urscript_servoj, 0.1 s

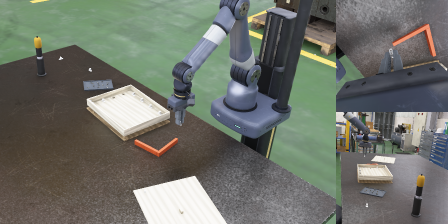R joints 2 29 98 0 54 -90, 461 -12 112, 0 0 -100, 100 -5 0, 9. Torso joints 430. Base. Camera 1514 964 1062, -60 -60 -54, -73 68 5
servoj([0.0357, 0.4991, 1.7057, 0.0086, 0.9366, -1.5645])
rq_move(233)
set_torso([0.430])
set_base([0.000, 0.000, 0.0000])

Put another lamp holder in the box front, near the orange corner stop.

servoj([0.1547, 0.5369, 1.6429, -0.0021, 0.9657, -1.6685])
rq_move(238)
